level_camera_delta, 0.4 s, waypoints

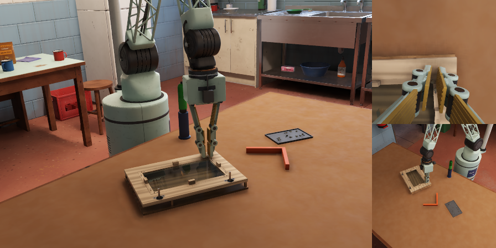R 40 516 1146, 0 100 -4, 98 0 19, 11. Base. Camera 574, -2 35 94, 100 5 0

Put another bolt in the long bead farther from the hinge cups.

R499489500500500500500 B500500500
